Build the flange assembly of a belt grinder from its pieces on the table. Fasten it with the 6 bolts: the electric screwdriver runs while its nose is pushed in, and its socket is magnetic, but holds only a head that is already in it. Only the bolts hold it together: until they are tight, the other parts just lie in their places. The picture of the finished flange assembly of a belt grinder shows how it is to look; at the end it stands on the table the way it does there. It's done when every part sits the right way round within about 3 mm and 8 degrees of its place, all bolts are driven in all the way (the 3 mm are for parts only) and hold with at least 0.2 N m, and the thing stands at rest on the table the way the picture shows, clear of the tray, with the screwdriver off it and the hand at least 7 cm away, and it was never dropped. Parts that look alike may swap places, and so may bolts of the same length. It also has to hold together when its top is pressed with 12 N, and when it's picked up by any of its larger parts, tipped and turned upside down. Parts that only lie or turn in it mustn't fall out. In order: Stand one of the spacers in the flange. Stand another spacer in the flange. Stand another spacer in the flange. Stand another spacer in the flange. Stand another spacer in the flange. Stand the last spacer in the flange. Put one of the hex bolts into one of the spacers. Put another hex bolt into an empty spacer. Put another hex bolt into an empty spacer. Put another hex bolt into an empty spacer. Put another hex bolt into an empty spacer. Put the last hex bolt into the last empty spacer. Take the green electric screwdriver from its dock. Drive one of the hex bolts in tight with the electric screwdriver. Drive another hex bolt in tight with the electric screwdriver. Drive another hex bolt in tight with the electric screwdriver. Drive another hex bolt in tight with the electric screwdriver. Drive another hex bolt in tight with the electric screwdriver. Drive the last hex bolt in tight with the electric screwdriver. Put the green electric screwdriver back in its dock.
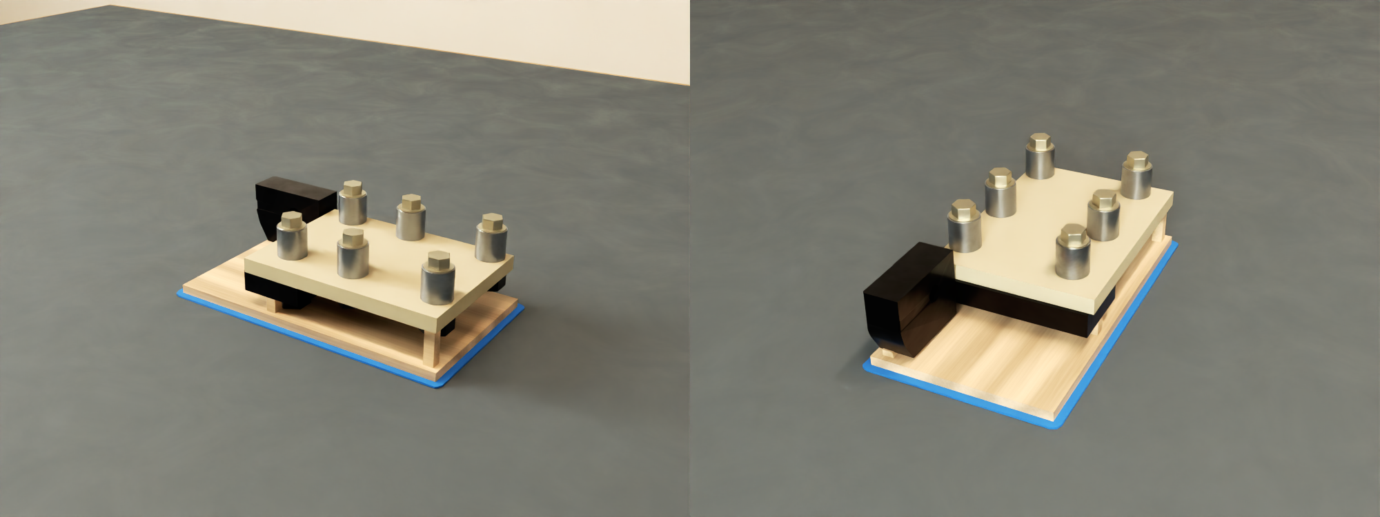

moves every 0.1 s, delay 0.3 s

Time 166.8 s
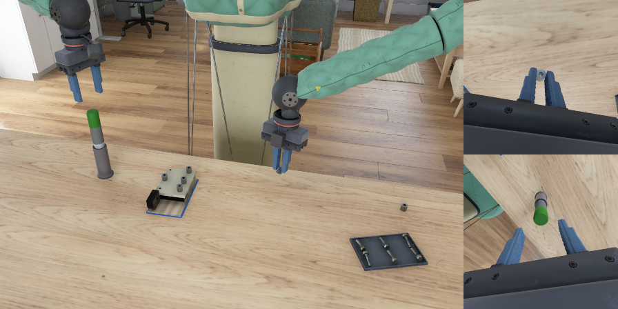C533 R407616495500600500443500418056e313528572 L530660475497600498583501444015e646545482

L446495511515503489500
L446495511515503489500
L448497511515503489500e423515481
L448498511514504488500
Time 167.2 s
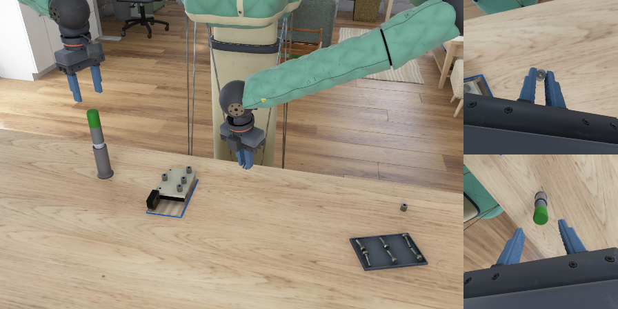C533 R407616495500600500443500418056e313529572 L506659479514597520580501439015e616549463

L446499511514504488500
L448502512514503488500
L450503511513503489500e424523504
L452505511512503489500
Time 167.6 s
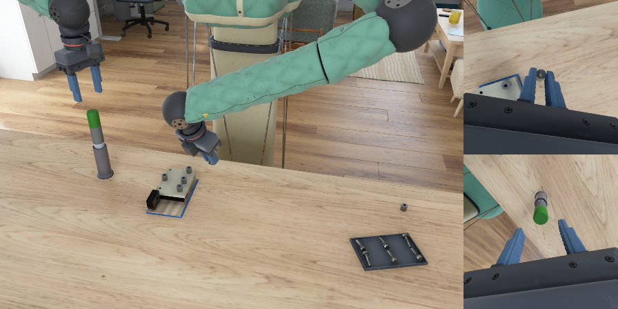C533 R407616496500600500443500418056e313529572 L483658483531586539577501436015e584554454

L460504508509503491500
L471504507507502494500
L484501504504501497500
L494500502
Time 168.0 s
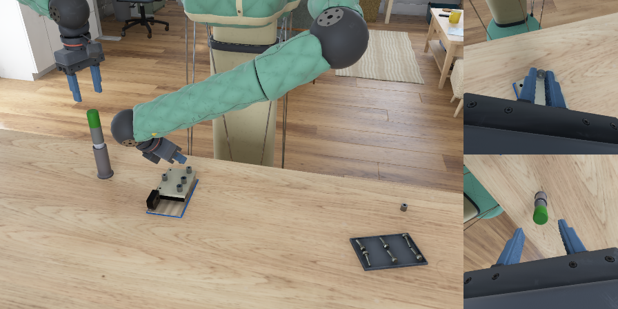C533 R407616495500600500443500418056e313529572 L462661487546571553574501433015e555563454

L499500501501500500500
hold
hold
hold
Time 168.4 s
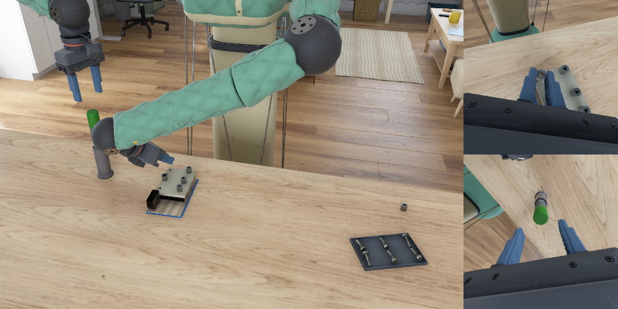C533 R407616496500600500443500418056e313529572 L456662488550566556573502432015e543567457

hold
hold
hold
hold
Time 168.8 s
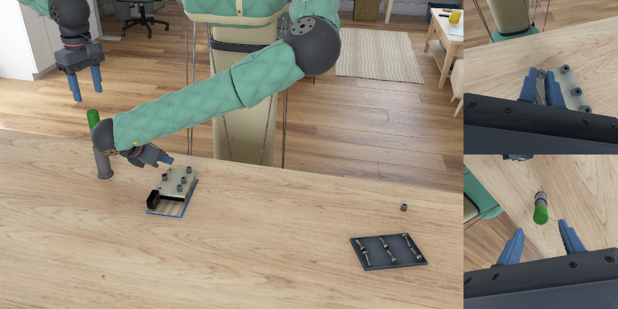C533 R407616496500600500443500418056e313529572 L455662488550566556573502432015e543568457

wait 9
L501500501
L501505501499500499500
L501509501e487505504
L501512501
L501511500
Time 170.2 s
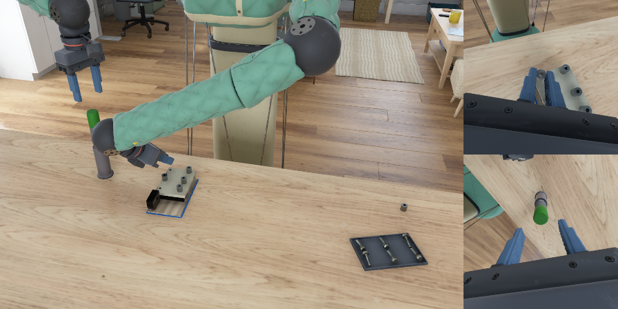C533 R407616496500600500443500418056e313529572 L455662488550566556573502432015e543568457

L502508501
L501503501
hold
hold
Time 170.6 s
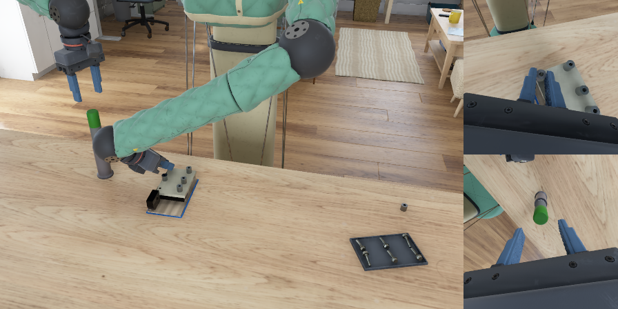C533 R407616496500600500443500418056e313529572 L455667488551566556573501432015e541570458

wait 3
L502499500
L502500499
L502500500
hold
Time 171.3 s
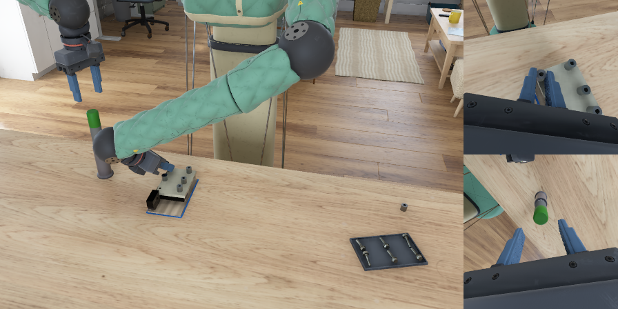C533 R407616496500600500443500418056e313529572 L455668488551566556573501432015e540570459

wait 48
L502500500500500500514
L502500500500500500510
hold
L501499501
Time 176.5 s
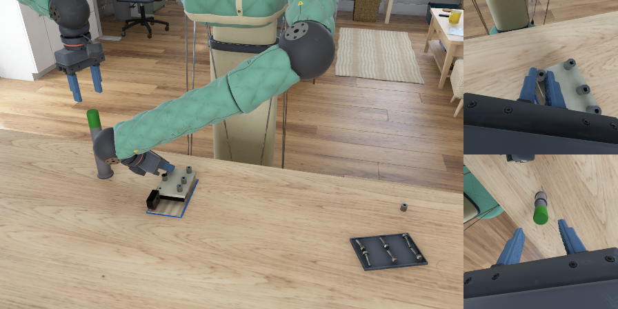C533 R407616496500600500443500418056e313529572 L455668488551566556573501432015e540571459

hold
hold
L501497501
L500494500
L502489498499500500500
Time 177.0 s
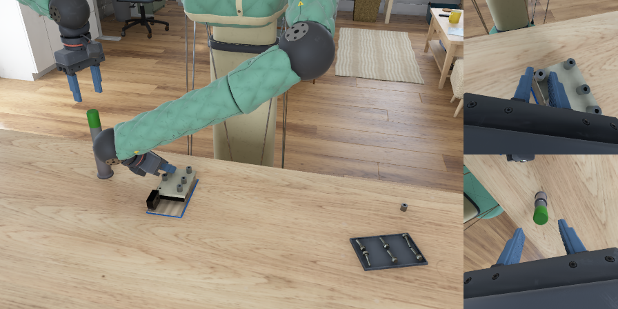C533 R407616495500600500443500418056e313529572 L456669488551566556573501432025e540571459

L505484497
L514482495498500501500
L527484493497500503500e524485491
L540488491496500504515
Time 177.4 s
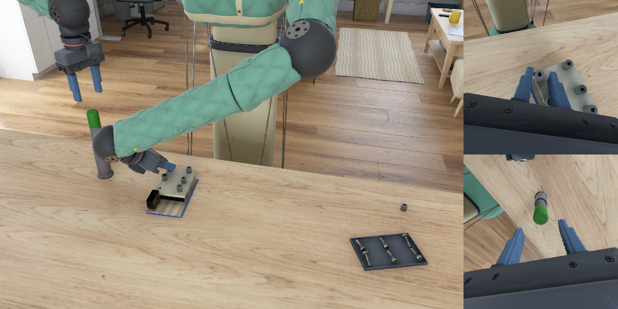C533 R407616496500600500443500418056e313529572 L456666487551566555573501432025e541570458

L548492490495500505500
L553494489494500506500e552485494
L553495489494500505500
L552495489495500505500
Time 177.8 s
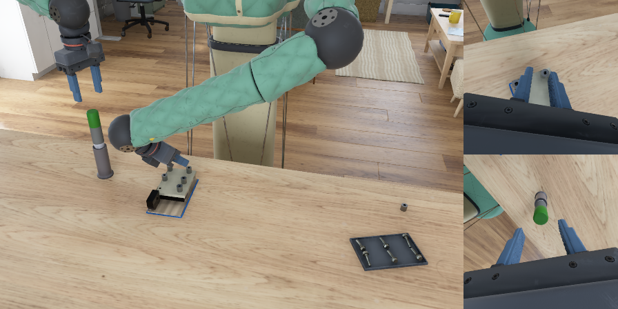C533 R407616495500600500443500418056e313529572 L468660484548571552573500432037e553563455

L553498490495500505500e553487503
L554499490494500505500
L554498490494500505500
L556497489494500506500e556485511
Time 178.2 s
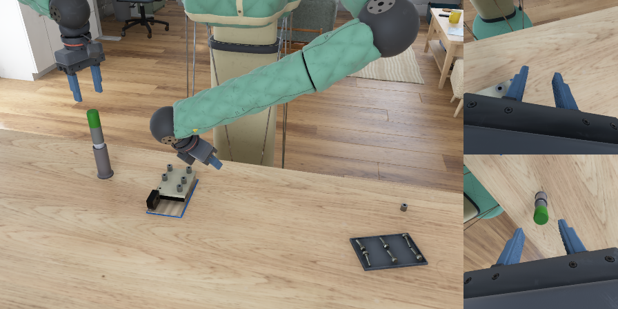C533 R407616496500600500443500418056e313529572 L490659479542579546573501432040e577556453

L556497490494500506500
L556497490494500505500
L555499490494500505500e552488520
L553501490494500505500
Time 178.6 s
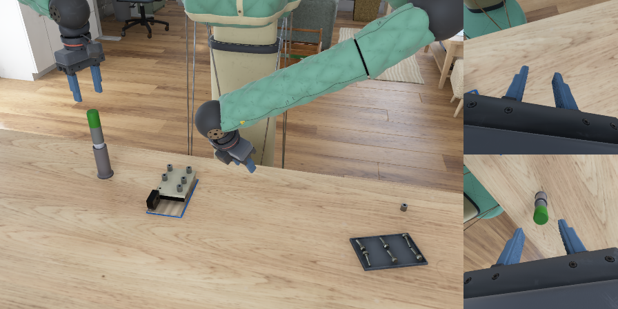C533 R407616496500600500443500418056e313529572 L512658475535585538573500432040e601550457

L553501490494500505500
L553499490494500505500e549488528
L553498489494500506500
L554498489494500506500
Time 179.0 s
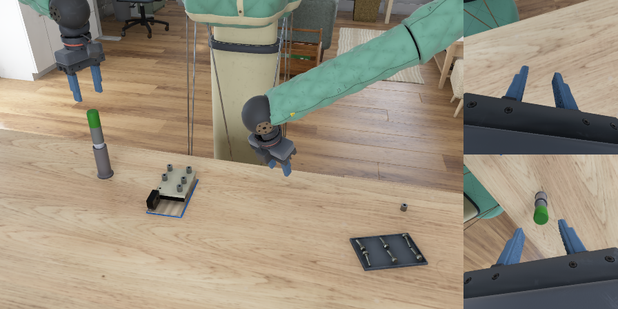C533 R407616496500600500443500418056e313529572 L535658471528591531573500432040e625543466

L554498491495500505500e545488535
L555497491494500505500
L554499490494500505500
L553501490494500505500e535491538
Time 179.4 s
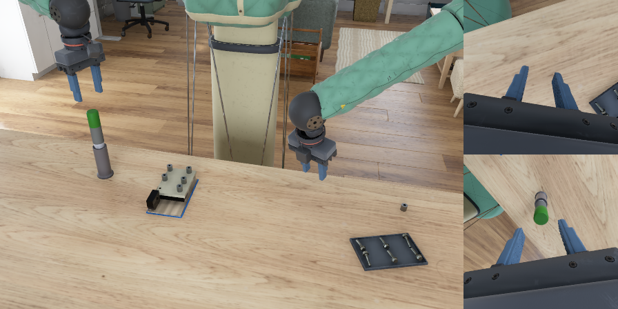C533 R407616496500600500443500418056e313529572 L557658466521595523573501432040e647538481

L551503490494500505500
L550505491494500505500
L551509492494499505500
L549511491494500505500e519495530
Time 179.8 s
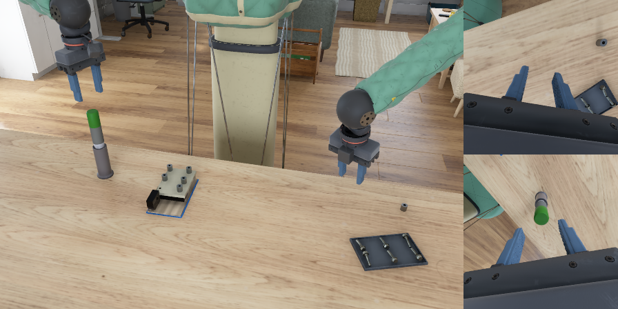C533 R407615496500600500443500418056e313529572 L579658462513598515573500432040e665533499

L548512490494500505500
L541509491495500504500
L532507495496500503500
L520502497497500502500
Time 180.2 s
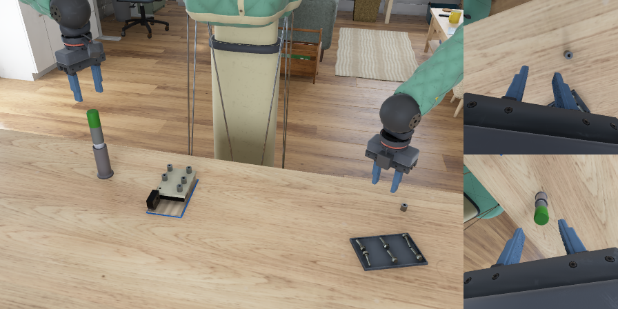C533 R407615495500600500443500418056e313529572 L600662458506600507573500432040e677531516

L511500499498500501500
L504499500
hold
hold
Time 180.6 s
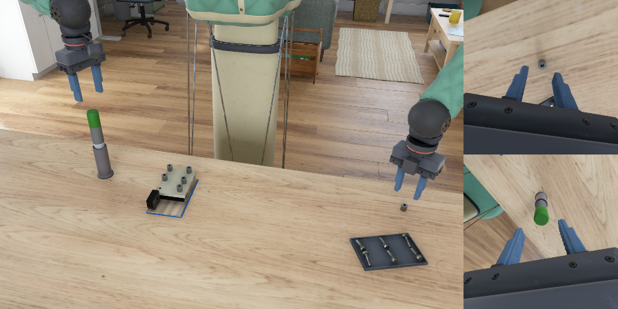C533 R407616495500600500443500418056e313528572 L612665456501600502573500432040e682529524

hold
hold
hold
hold
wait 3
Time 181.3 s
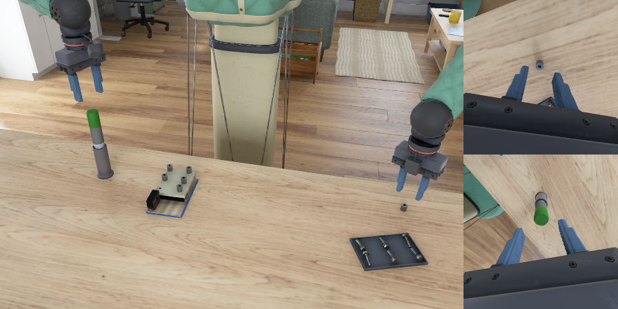C533 R407616495500600500443500418056e313528572 L613665456501600501573500432040e682529525

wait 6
L500498501500500500492
L499502501
L498508501
L498516501
L498521501
L499521501
L499515501
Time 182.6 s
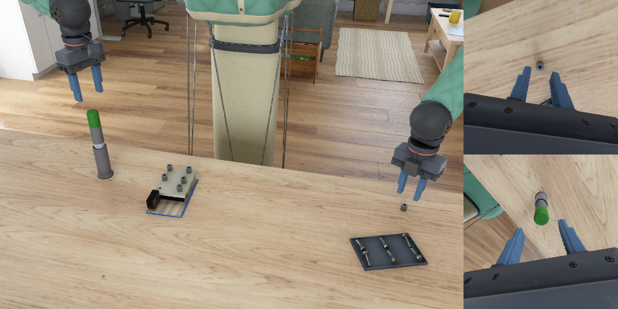C533 R407616495500600500443500418056e313528572 L613667456501600502573500432032e681530524

L500509501
L500504501
L499501501
hold
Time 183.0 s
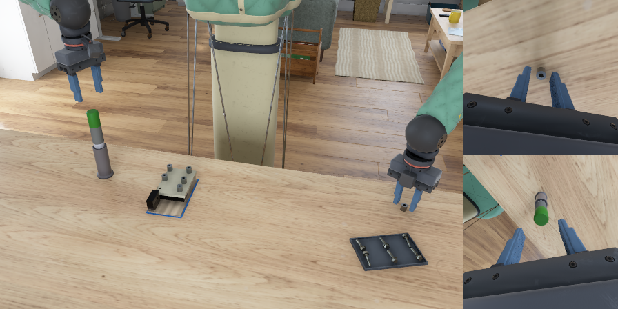C533 R407616495500600500443500418056e313528572 L613676456501600502573500432032e679533519

hold
L499499500500500501493
hold
L500498501500500500493
